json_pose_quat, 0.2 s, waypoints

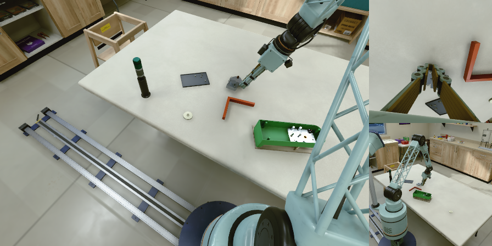R 730 -72 28, 12 33 -94, -88 48 6, 11. Base. Head 2 57. Camera 50 213 663, 55 2 -84, 4 -100 0
{"arm": {"position": [0.730, -0.072, 0.028], "rotation": [0.138, -0.499, 0.848, 0.114], "gripper": 0.011}, "base": [0.000, 0.000, 0.000], "head": [0.043, 0.989]}

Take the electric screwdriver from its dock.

{"arm": {"position": [0.728, -0.077, 0.045]}}
